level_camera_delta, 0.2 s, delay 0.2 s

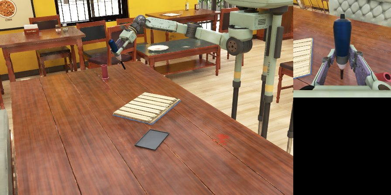R -203 452 1802, -58 60 -55, -69 -1 72, 37. Base. Camera 690, -2 39 92, 100 5 0

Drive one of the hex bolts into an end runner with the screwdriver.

R559521421515464488483 B500500500
